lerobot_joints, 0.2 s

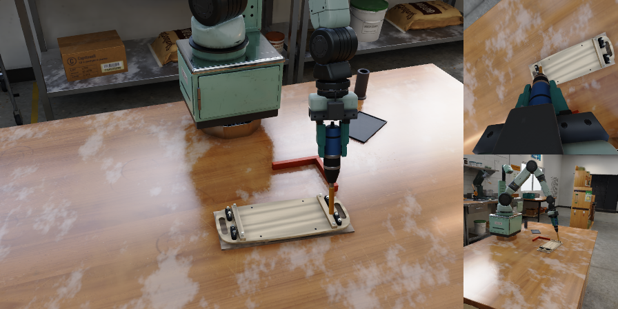R joints -32 33 -16 121 4 10 36, 454 93 945, 31 -3 -95, -32 -94 -7, 36. Camera 1178 -361 1541, -77 24 -59, 30 95 0
{"j1.pos": -31.7, "j2.pos": 33.2, "j3.pos": -15.7, "j4.pos": 121.0, "j5.pos": 3.5, "j6.pos": 10.0, "j7.pos": 36.0, "grip.pos": 38}

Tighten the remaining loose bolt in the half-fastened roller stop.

{"j1.pos": -27.5, "j2.pos": 32.1, "j3.pos": -11.9, "j4.pos": 117.9, "j5.pos": 4.2, "j6.pos": 19.6, "j7.pos": 33.7, "grip.pos": 28}
